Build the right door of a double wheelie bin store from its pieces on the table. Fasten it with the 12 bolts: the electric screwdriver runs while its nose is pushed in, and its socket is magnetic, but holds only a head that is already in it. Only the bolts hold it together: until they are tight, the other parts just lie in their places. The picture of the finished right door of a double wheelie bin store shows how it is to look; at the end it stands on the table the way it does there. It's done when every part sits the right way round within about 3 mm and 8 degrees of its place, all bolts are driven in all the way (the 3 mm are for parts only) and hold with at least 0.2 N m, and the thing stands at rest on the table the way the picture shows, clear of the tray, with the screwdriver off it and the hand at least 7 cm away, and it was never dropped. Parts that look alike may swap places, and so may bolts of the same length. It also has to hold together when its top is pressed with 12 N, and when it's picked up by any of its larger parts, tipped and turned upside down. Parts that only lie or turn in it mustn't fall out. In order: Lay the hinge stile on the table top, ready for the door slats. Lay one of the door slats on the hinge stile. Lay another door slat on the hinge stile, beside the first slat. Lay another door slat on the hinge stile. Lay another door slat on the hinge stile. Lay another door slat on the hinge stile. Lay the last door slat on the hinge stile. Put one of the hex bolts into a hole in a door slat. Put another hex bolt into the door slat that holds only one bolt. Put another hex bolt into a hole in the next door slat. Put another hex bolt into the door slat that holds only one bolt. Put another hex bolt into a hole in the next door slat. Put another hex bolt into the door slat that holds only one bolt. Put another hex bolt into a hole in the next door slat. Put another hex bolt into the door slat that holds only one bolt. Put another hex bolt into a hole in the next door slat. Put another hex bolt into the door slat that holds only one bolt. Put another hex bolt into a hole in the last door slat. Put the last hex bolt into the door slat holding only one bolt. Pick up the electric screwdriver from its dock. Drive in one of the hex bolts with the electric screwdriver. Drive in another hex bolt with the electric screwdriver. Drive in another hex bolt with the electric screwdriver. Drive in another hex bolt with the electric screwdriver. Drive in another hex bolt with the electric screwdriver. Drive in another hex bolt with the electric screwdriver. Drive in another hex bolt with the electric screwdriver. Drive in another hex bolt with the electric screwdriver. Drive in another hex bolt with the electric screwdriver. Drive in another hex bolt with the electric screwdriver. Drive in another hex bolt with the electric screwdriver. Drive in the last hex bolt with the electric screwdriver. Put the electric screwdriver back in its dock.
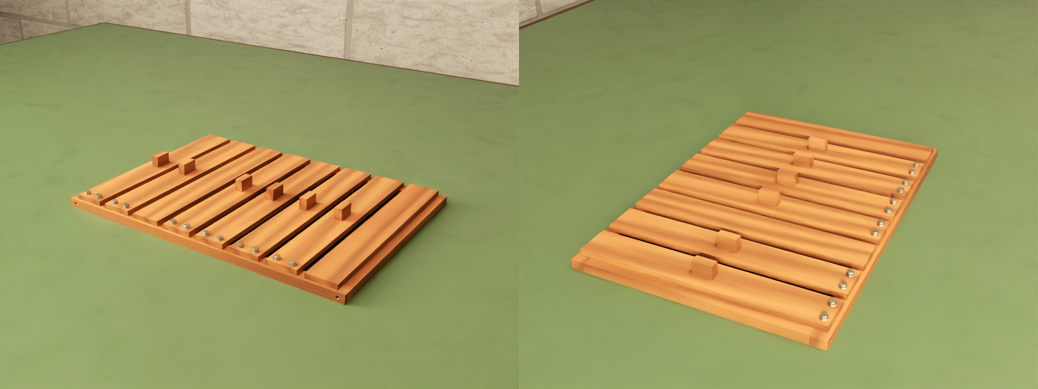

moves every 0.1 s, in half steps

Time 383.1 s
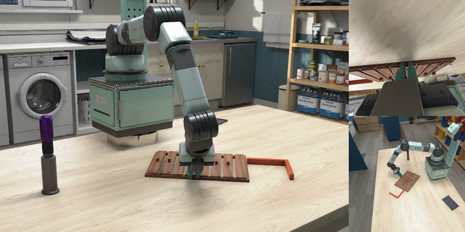C513 R516616542497580560400500494009e494507554

hold
hold
hold
hold
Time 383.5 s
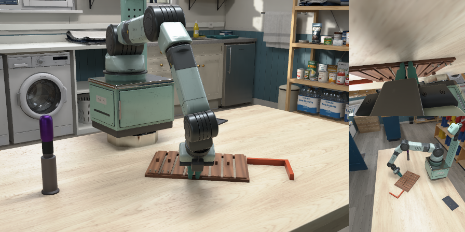C513 R516616542497580560400500494009e494507554

hold
hold
hold
hold
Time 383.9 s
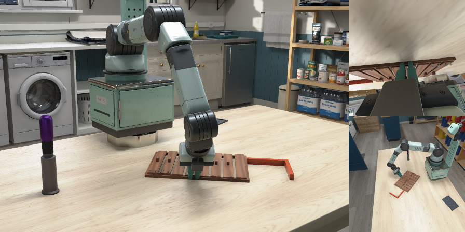C513 R516616542497580560400500494009e494507554

hold
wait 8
R502502502
R502498500
Re484498493
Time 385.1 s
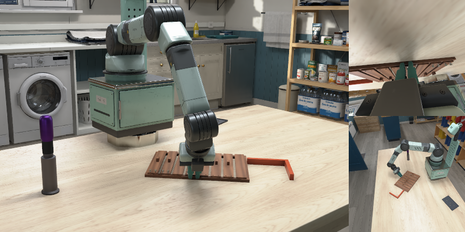C513 R516616542497580560400500494010e494507554

R500498500e469500488
Re465502486
Re465506486
R500496498e469504488
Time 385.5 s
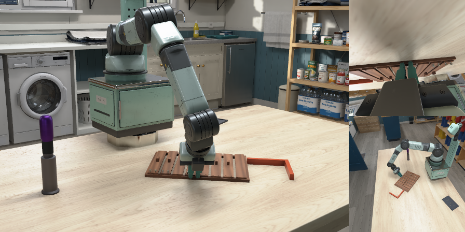C513 R516616542497580560400500494010e487508551

R506484498498500502500
R514472503498500506500
R529470514497498510500
R546474529495496516500
